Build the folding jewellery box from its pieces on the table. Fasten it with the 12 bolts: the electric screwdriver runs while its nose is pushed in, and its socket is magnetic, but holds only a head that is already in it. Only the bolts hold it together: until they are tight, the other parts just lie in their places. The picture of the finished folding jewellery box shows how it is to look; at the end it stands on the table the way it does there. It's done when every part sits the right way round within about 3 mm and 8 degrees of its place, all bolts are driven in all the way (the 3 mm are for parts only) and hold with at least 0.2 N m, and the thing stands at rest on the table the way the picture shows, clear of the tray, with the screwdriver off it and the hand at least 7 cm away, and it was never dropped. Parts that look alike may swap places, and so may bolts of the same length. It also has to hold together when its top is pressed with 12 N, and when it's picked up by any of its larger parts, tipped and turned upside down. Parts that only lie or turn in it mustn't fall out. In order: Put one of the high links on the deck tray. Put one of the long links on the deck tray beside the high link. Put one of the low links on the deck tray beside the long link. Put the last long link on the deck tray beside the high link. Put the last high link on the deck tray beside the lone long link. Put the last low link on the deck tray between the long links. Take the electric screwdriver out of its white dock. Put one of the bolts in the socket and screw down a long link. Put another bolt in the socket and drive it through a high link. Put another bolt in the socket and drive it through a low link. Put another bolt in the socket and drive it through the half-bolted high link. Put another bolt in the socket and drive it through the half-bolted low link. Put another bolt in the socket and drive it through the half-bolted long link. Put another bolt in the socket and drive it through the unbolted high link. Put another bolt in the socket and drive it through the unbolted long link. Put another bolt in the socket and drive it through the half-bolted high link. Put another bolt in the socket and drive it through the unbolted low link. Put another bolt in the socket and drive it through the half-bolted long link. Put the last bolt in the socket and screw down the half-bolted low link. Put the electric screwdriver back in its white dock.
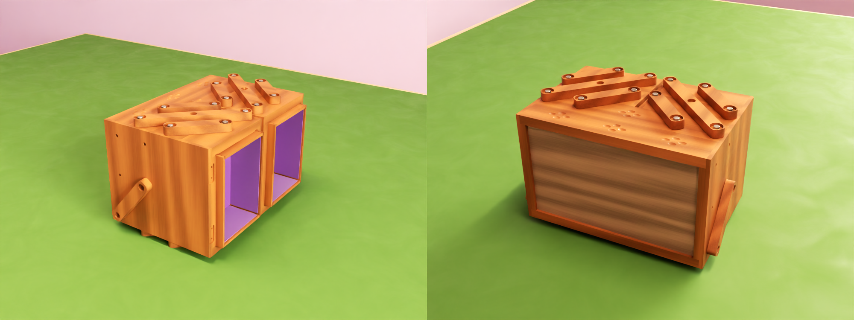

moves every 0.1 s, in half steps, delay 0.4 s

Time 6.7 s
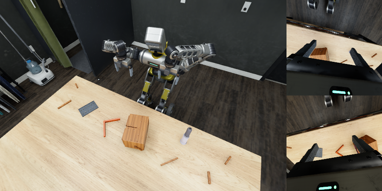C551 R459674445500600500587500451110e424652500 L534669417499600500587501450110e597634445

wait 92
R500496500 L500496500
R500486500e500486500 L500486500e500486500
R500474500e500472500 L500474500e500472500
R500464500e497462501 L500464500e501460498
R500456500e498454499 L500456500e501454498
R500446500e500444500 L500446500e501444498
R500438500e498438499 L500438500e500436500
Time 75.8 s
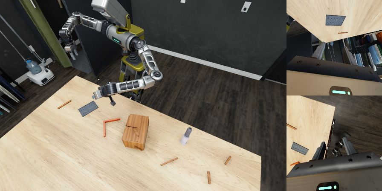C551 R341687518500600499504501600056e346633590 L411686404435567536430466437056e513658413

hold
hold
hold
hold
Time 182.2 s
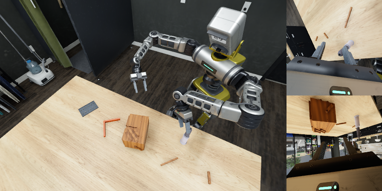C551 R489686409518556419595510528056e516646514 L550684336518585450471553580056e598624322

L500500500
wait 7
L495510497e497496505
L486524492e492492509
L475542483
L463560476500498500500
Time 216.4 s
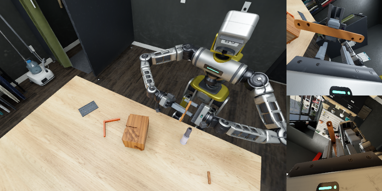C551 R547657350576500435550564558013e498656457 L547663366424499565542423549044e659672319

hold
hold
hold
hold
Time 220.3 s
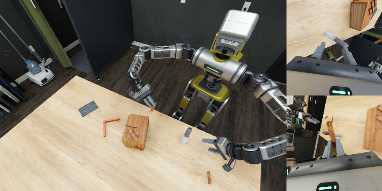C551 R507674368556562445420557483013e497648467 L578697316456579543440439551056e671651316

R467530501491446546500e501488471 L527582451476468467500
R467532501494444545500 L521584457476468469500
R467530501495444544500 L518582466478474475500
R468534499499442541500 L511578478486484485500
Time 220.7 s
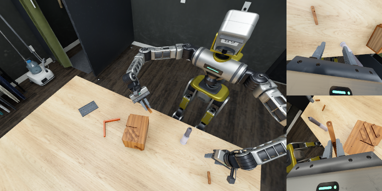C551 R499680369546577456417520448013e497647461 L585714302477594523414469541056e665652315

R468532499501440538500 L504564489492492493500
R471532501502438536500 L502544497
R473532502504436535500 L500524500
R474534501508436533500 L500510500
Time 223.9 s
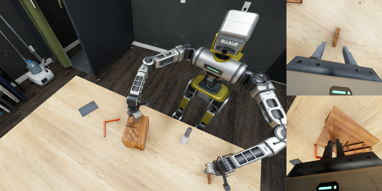C551 R478712369500600500554500416013e503650437 L591743291500600500402500519056e653658315

R500508500
R500508500500500500500
R500508500
R500508500
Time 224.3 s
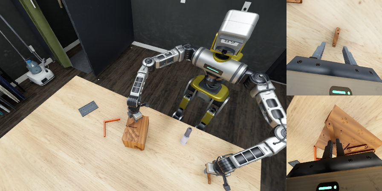C551 R478715370500600500554500416013e503652437 L591743291500600500402500519056e653658315

hold
hold
R500508500
hold
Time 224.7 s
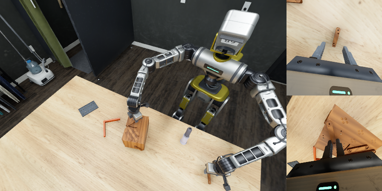C551 R478716370500600500554500416013e503652437 L591743291500600500402500519056e653658315

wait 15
R500508500
hold
hold
hold
hold
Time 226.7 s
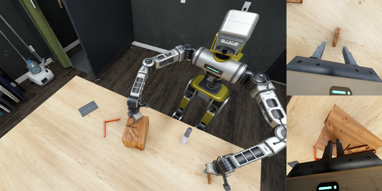C551 R478716370500600499554500416013e503652437 L591743291500600500402500519056e653658315

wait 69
L498500499500500500478
L498504499
L498512499500502500475
L498522499
L499530497
L500530496
L499522497
L498510499
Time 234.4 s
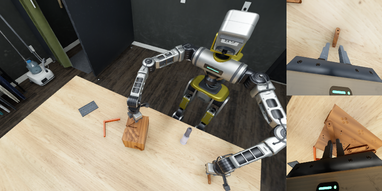C551 R478716370500600499554500416013e503652437 L591744291500600500402500519030e653659315

L500504500
hold
L500502500501500498470
hold
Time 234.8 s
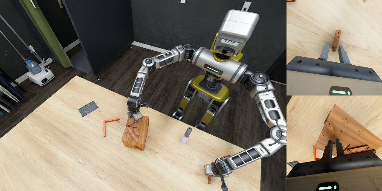C551 R478716370500600499554500416013e503652437 L591749290500600500402500520030e651662315

hold
hold
hold
hold
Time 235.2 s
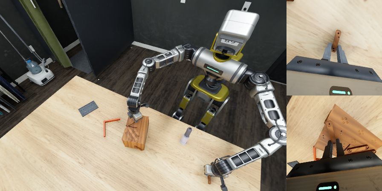C551 R478716370500600499554500416013e503652437 L591750290500600501402500520013e650662315

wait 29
R500508500500500500514
R500506500500500500505 L500492500
L500480500
R500498500 L495458504501500503500
R500496500 L491436511504498505500
R498488499 L482422522513496510500
R500478500 L474416536521496520500
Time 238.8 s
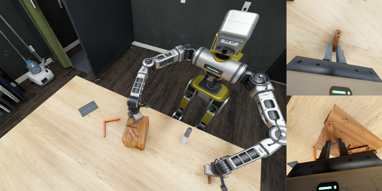C551 R478717370500600500554500416020e503653437 L591749291501600501402500520013e650662315

R502460501498502496500 L468414546527494525500
R506440501492504493507 L465416554530492528500
R519428500484510481500 L460420558531492526500
R533426499471516466506 L457424560533494527500
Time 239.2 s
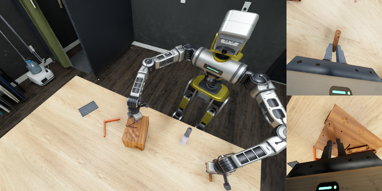C551 R478716370500600499554500416018e503652437 L589736293496600505402495518013e655657314

R544428501466520459500 L456424562533494527500
R552432503466522456505 L457422563533494527500
R559432503467522454500e489508568 L456422562533494527500
R562432502469520451506 L453424563533494527500
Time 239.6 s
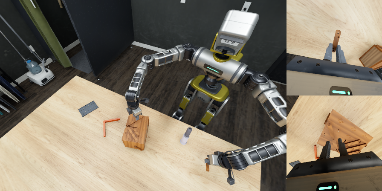C551 R480704370507599493550490414025e501648442 L581718304476594524404473509013e662653315

R564436502470518449500 L454426565534494525500
R566442500473516448500 L454424565534494525500
R567440498474514447500 L455422566534494525500
R569442495474514447500 L458426566534496525500
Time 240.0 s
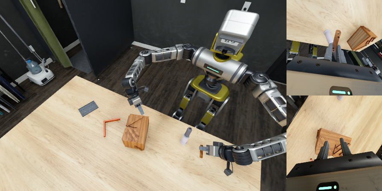C551 R491688370534587465528455415036e498649456 L571700318456578544412453496013e664652315

R570446493475512445500e505530543 L457426563534496525500
R571448491475508445505 L456426562534498525500e482520499
R569452486475506445500 L456426562534498525500
R571460480476504446497 L458426561534498525500
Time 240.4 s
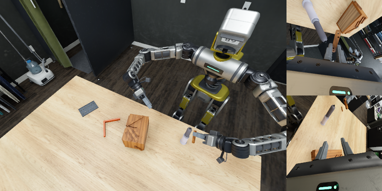C551 R505674371558560444495434425042e498654469 L561683332441555558423440478013e664654315

R563476473483502459500 L465438554532498521500
R553484467490500478500 L470446542526498518500
R540492468496500488500 L478460533518500513500
R527498474 L487474522512500507500
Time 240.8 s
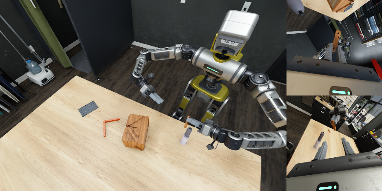C551 R521662369570521432461430439047e499660476 L551667346431527568436434461013e661658315

R514500485 L493486512507500504500
L497496505503500502500
hold
hold
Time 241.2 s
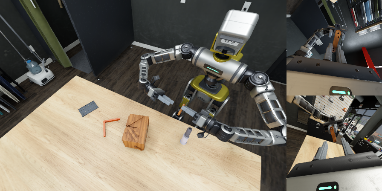C551 R533658362571500430446436446044e501668472 L545655356429504570445435448013e655663316

hold
hold
hold
hold
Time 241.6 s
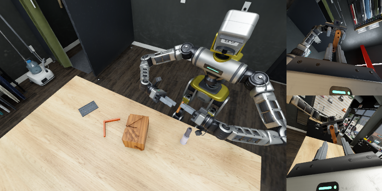C551 R534658360571499430446436446044e501668470 L543653358429500570446436445013e654664316

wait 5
R504500498500500500493
R512500491499500502500
R519498484499500502493
R525498478499500502500
R528498477
R520498482
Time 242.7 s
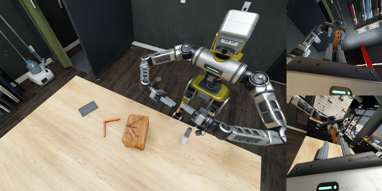C551 R535658360571499430446436446037e501668470 L543653358429500570446436445013e654664316

R513498489
hold
hold
R500500500500500500470
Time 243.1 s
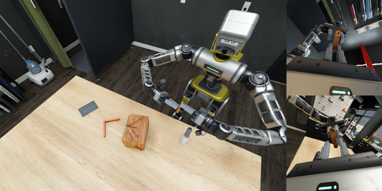C551 R540658356572500430447435446030e501669466 L543653357429500570446436445013e654664316

hold
hold
hold
hold
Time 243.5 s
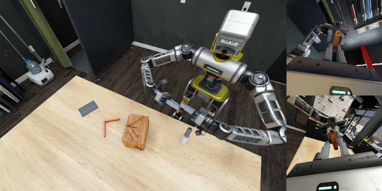C551 R542658355571500430447435446030e501669464 L543653358429500570446436445013e654664316

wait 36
L500498500500500500527
hold
L500500500
hold
hold
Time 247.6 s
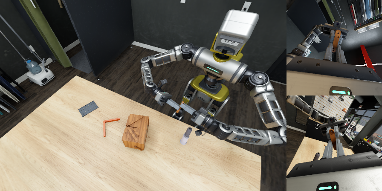C551 R542658355571500430447435446013e501669464 L544653358429500570446436445013e654664316

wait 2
L508500495
L515500486
L531502467
L547506449499500497505
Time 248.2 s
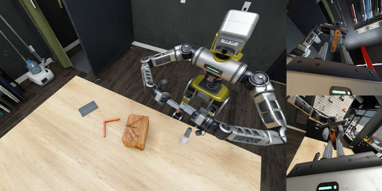C551 R542658355571500430447435446013e501669464 L543653357429500570446436445040e654664316

R495500504 L560520436499500486500
R487500513 L562534428499498471500
R468504525503500507500 L561544427499498460500
R449510535507500516500 L558552430498496452500
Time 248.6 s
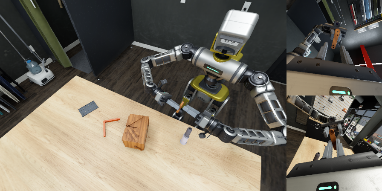C551 R542658355571500430447435446013e501669464 L549653352429500570446436445041e658664316

R432520536513498529500 L557558432498492450500
R424532533518496544500 L554560430496490449504
R420540529523494551500e487444502 L552560429496488449500
R418544523525492552500 L551562431495486450500e509482501
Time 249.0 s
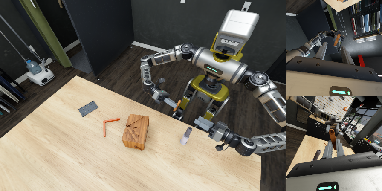C551 R537658359571503430449433445013e500668467 L562661337430517569433450445045e670659317

R419548519525490552500 L554562430494482452500
R421552515525488552500 L556562431494480452505
R422554516526488550500 L557564429493478454500
R424556517528486550500 L553564427492478455500
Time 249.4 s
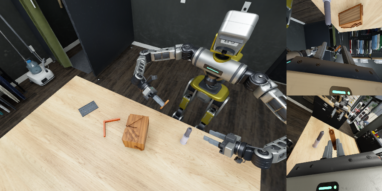C551 R520666365567536435474429434013e498658471 L575675322436545562424477439049e675654318

R425558516528484550500 L553562427489476456500
R425558513529482548500 L555564428488474458500
R425560513530480546500 L557564429487472459500
R427562512531480545500 L555564433485470458505
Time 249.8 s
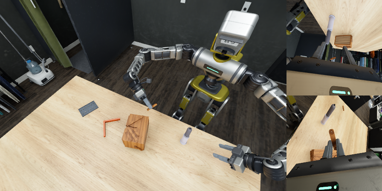C551 R502677369552570451507439421013e497650465 L587688306448568551431501428054e676651318

R434566512532480543500 L552566433483468462500
R441572509532480540500 L553568432482468464497
R456570504525484532500 L555572433481468465500
R471566501516488519500 L553574436480466467500
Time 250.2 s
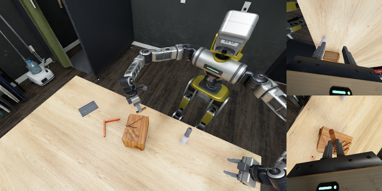C551 R485690372527593475537466413013e498646454 L600703291464586535450514415056e675650318

R486554501508494510500 L548576440478468470500e480508495
R495538501502498504500e503510490 L546578444479470473500
R499520502 L535574453484478481500e473522498
L524570472489488491500
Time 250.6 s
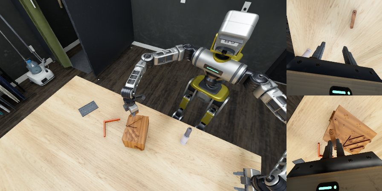C551 R474705374503600498553496415013e501646442 L612718276483597517477513404056e672652317

R503504499 L513560487495494497500
R501496498500500500500 L504538493
L500522500498500499500
hold
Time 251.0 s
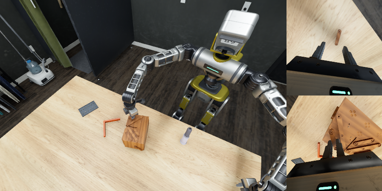C551 R472712375501600500554500416013e502649440 L621735265499600502497502400056e666654316

hold
hold
hold
hold
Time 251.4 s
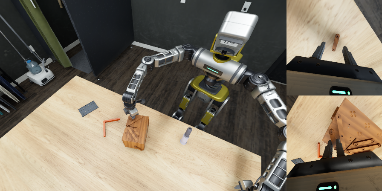C551 R472712374501600500554500416013e502650440 L622742264500600500499500400056e663659316

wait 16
R500504500
R500512500
R500516500
R502518501499502502500
R502516501
R499514502500500500500
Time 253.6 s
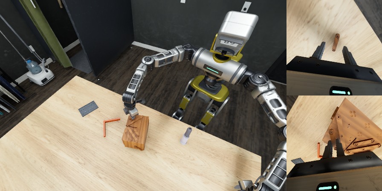C551 R472712374501600500554500416013e502650440 L622742264500600500499500400056e664659316

R499508502
R502508501
R502510501
hold
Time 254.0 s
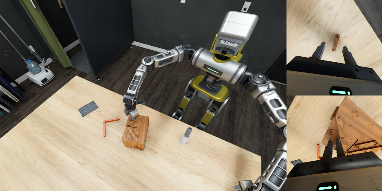C551 R473715374500600500554500416013e502652440 L622742264500600500499500400056e664659316

hold
hold
hold
hold
hold
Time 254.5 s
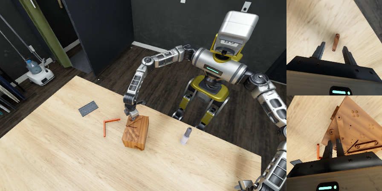C551 R473716374500600500554500416013e502652440 L622742264500600500499500400056e664659316

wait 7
R502508501
R502506501
R502502501
R503498502
hold
R500500500
R500506500
R500508500
R500506500
R500506500
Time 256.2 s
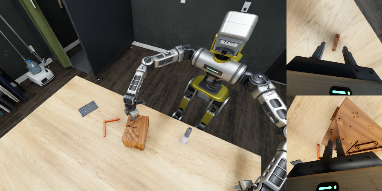C551 R473716375500600500554500416013e501652440 L622742264500600500499500400056e664659316

hold
hold
hold
hold
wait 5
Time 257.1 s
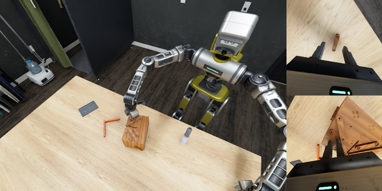C551 R473716375500600500554500416013e501652441 L622742264500600500499500400056e664659316

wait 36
L498506499500500500479
L499512497
L500522496500502500485
L499530495
L498532496502502501500
L498524499
L500514500
hold
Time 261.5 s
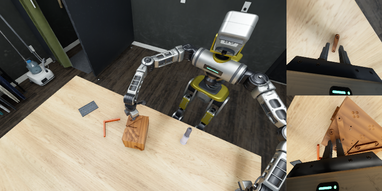C551 R473716375500600500554500416013e501652440 L622745263500600500499500400030e662661316

hold
L498502499498500499470
hold
L500500500
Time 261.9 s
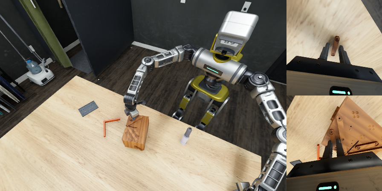C551 R473716375500600500554500416013e501652441 L622750263499600501498501400030e659664316

hold
hold
hold
hold
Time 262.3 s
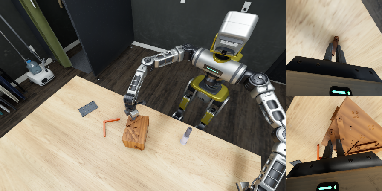C551 R473716375500600500554500416013e501652440 L622750263500600500498500400013e659664316

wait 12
R500506500501500498514
R500506500501500498506 L498492499
L498478499
R501498498 L494454506502500501500
R500494500 L488432516505498503500
R500486500 L476422532511498509500
